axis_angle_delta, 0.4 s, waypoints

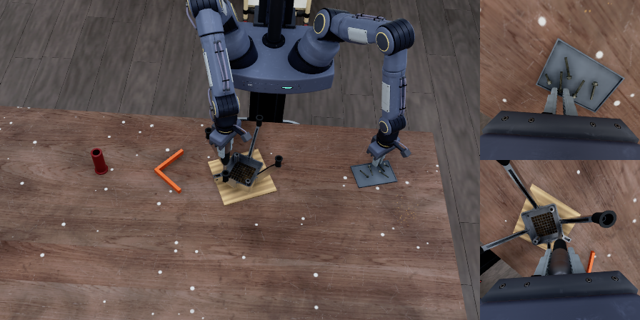R 509 -143 185, 0 -1 -100, 85 -53 0, 31. L 392 407 22, -1 0 -100, 63 -78 0, 11. Base. Camera 1623 -53 1661, -59 -2 -81, -7 100 2

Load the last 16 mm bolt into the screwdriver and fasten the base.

right position: -0.1 0.0 -0.4; rotation: 0.62 0.02 -0.79 0.2; gripper: 0.0
left position: 0.0 0.0 -0.3; gripper: 2.5
base: 0.0 0.0 0.0
